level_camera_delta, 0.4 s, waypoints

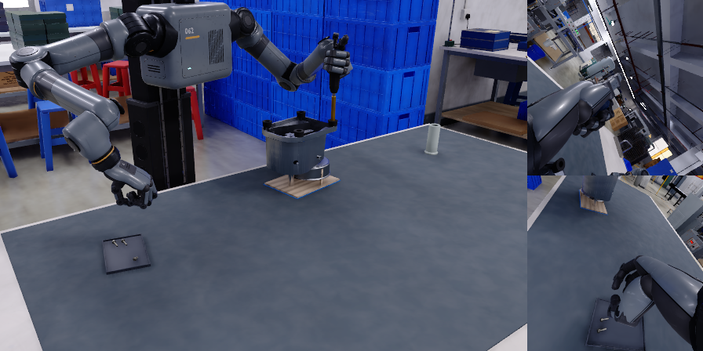R -311 521 1049, -15 98 14, 99 13 11, 1, tips 17 34 107, 25 59 109, 6 44 75, -13 40 67. L 154 211 1357, -77 -23 -59, -62 5 79, 0, tips 69 -95 79, 24 -33 67, 6 -30 61, -12 -29 55. Base. Camera 613, 0 39 92, 100 0 0

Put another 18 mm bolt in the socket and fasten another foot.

R477553474486484483501t500501500i500500500m500500500r500500500 L501504499500500501500t498500500i500498496m500497498r500498496 B500500500
